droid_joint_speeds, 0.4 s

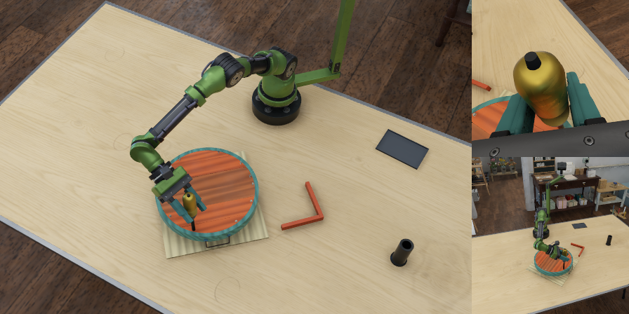R joints 54 50 -12 62 39 101 38, 438 -384 197, 75 43 -50, 50 -87 0, 40. Camera 1132 -463 1468, -54 15 -83, 28 96 -1

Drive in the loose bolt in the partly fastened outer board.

[0.00, 0.00, 0.00, 0.00, 0.00, 0.00, 0.00, 1.00]
